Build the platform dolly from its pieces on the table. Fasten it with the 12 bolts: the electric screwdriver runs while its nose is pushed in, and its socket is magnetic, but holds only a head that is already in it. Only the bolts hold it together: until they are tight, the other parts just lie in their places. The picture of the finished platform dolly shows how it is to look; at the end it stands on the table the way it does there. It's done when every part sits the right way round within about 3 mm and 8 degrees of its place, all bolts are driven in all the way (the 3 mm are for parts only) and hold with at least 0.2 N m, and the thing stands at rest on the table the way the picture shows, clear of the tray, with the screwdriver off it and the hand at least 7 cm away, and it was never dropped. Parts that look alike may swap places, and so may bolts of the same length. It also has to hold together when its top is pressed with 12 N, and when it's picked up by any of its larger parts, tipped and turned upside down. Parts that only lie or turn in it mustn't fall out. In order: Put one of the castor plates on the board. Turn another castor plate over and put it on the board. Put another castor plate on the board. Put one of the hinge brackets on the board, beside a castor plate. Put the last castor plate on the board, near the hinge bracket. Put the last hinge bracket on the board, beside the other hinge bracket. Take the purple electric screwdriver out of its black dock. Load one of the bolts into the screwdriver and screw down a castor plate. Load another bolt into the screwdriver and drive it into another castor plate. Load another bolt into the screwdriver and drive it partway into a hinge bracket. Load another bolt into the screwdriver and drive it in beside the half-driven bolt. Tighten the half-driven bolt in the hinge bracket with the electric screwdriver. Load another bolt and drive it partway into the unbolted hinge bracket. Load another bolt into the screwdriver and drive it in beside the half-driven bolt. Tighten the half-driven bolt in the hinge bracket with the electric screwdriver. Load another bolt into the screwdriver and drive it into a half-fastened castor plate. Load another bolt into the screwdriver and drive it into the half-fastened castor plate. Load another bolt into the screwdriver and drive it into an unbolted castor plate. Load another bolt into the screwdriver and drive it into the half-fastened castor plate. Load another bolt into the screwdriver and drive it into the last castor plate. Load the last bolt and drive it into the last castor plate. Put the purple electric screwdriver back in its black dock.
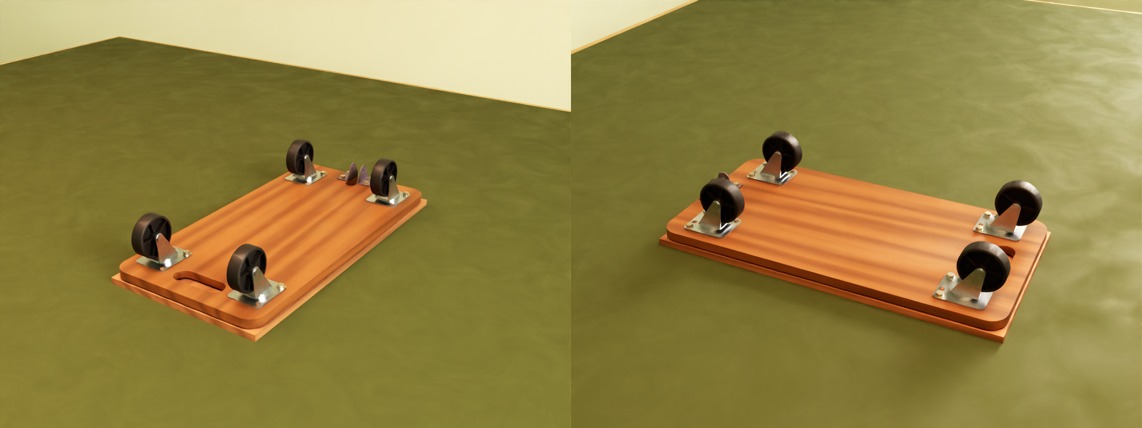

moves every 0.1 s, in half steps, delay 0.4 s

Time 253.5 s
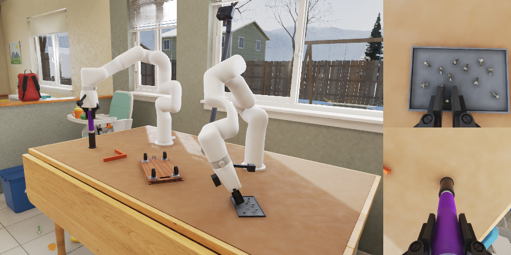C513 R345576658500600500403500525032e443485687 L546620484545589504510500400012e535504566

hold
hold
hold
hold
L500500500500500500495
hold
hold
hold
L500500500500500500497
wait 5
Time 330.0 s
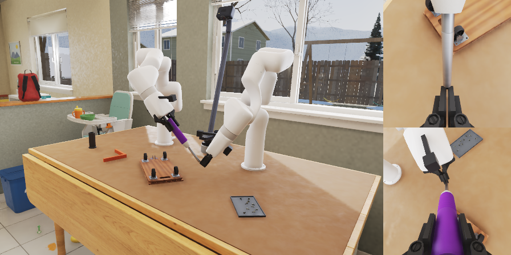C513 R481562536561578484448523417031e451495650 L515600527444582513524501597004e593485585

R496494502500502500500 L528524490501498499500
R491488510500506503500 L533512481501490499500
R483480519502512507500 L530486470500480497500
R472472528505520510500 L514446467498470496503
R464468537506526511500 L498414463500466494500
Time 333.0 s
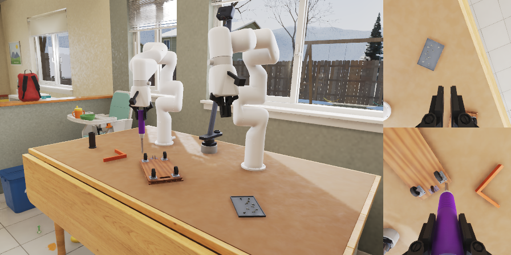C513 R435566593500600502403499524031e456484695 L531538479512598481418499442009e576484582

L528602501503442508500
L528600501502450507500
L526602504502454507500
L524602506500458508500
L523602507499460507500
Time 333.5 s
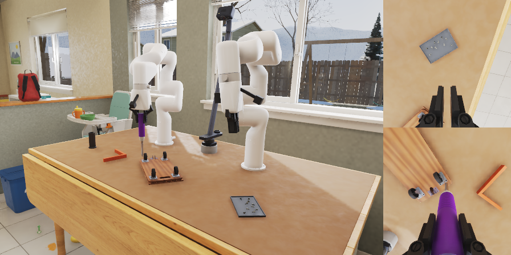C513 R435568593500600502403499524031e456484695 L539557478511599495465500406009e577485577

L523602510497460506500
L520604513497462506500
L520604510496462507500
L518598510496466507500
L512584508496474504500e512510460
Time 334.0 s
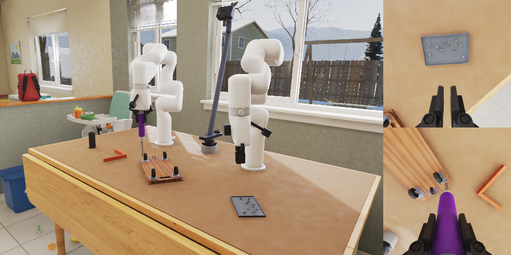C513 R435568593500600502403499524031e456484695 L546584479506600501507500400009e578485572

L507566504497484503500
L500548500
L497534500
L500516500
hold
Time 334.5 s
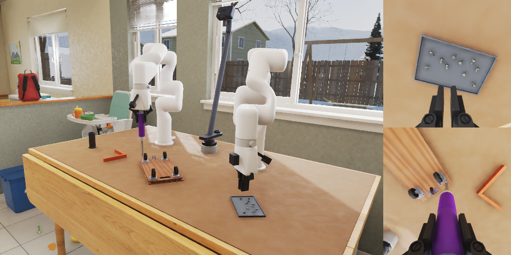C513 R435567593500600502403499524031e456484695 L550610482501600500537500407009e580488561

hold
hold
L500500500500498500500
hold
L500500500500500500500
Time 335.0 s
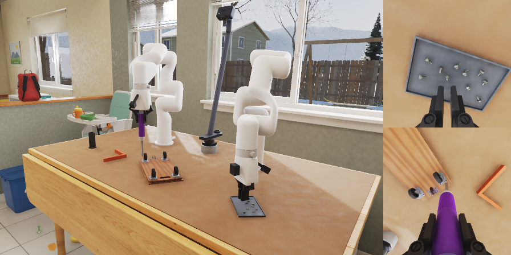C513 R435567593500600502403499524031e456484695 L550616482500600500538500408009e580489558

hold
hold
hold
hold
hold
hold
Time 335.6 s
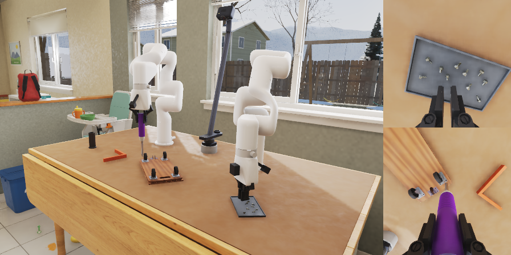C513 R435568593500600502403499524031e456484695 L550616482500600500539500408009e580489558

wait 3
R500504497
R500512494
R500516497
R500510497
R499508499
R500508500
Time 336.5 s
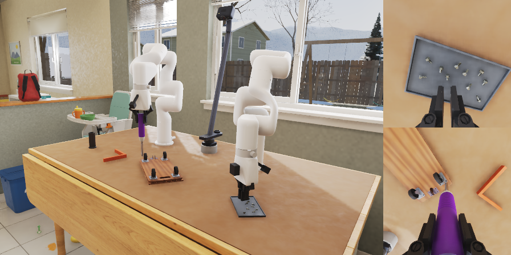C513 R435569593500600502403499524031e456484694 L550616482500600500539500408009e580489558

hold
R501500499
hold
hold
hold
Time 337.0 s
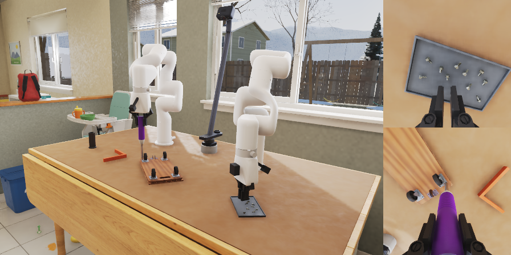C513 R435571592500600502403499524031e455484693 L550616482500600500539500408009e580489558

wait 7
R500498497
hold
R501498496
hold
hold
R501498499
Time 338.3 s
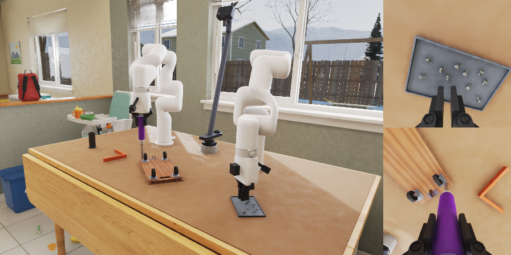C513 R435571592500600502403499524031e455484693 L550616482500600500539500408009e580489558

R501498501
hold
R500500503
R499500501
R497500500
hold
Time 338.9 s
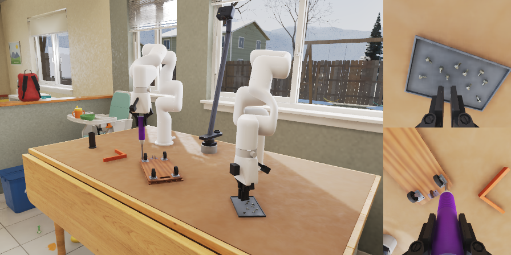C513 R435571592500600502403499524031e455484693 L550616482500600500539500408009e580489558

R497500497
hold
R500500500
R501498501
hold
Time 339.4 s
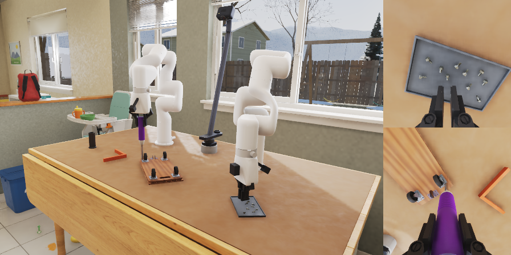C513 R435572592500600502403500524031e455484692 L550616482500600500539500408009e580489558

hold
hold
hold
hold
hold
hold
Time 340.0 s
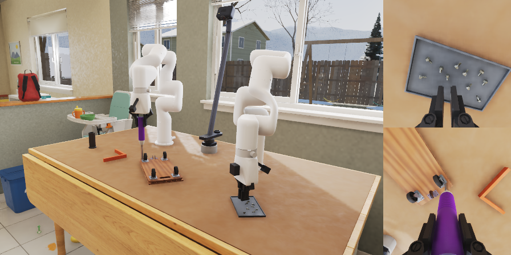C513 R435572592500600502403499524031e455484692 L550616482500600500539500408009e580489558

hold
hold
hold
R500500500
R501504501
R501508501
R500510503
R500512503
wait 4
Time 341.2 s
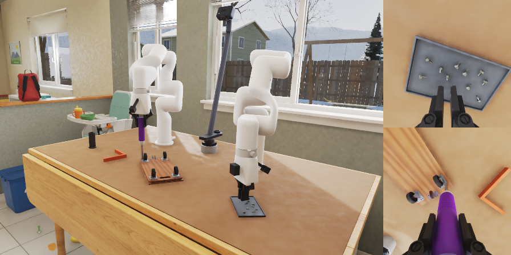C513 R435573592500600502403499524031e455484692 L550616482500600500539500408009e580489558

hold
hold
hold
R500510503
hold
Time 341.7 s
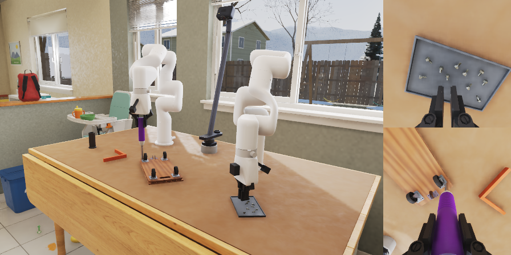C513 R435573592500600502403499524031e455484692 L550616482500600500539500408009e580489558

hold
hold
R500510503
hold
hold
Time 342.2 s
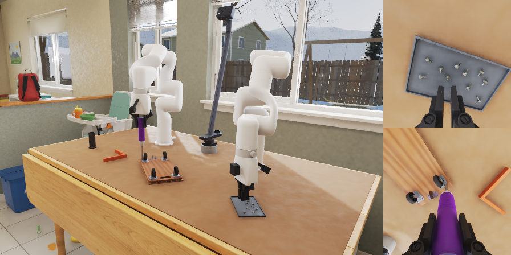C513 R435573592500600502403499524031e455484692 L550616482500600500539500408009e580489558

L500506500
R500510503 L501518501
L503524503
L500518503
R500510503 L497510500
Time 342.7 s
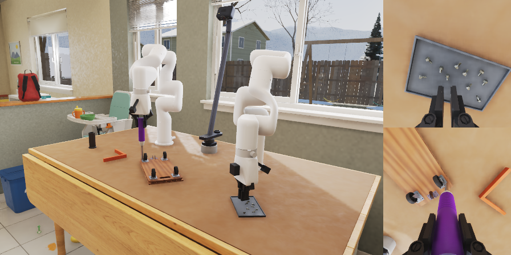C513 R435573592500600502403499524031e455484692 L550616482500600500539500408009e580489557

L499508501
L501506499
R502510504 L501504499
L501504499
R500510503 L500504500
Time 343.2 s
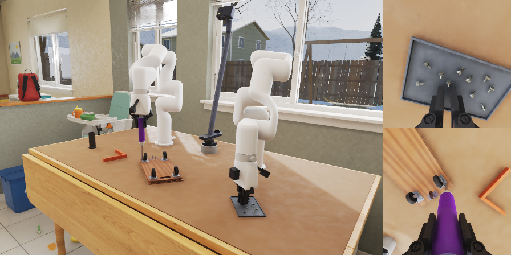C513 R435573592500600502403500524031e455484692 L550620482500600500539500408009e580491554

L500504500
R500510503
hold
R500512503
hold
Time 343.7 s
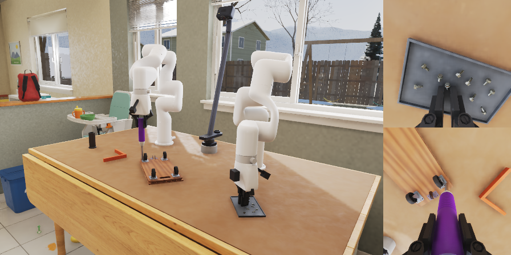C513 R435574592500600501403499524031e455484692 L550621482500600500539500408009e581491553

hold
hold
hold
hold
hold
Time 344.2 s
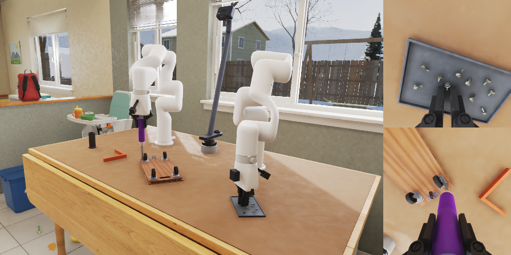C513 R435574592500600501403500524031e455484692 L550621482500600500539500408009e581491553

hold
L499500499
L497500497
L497502497
L499504499
L500504500
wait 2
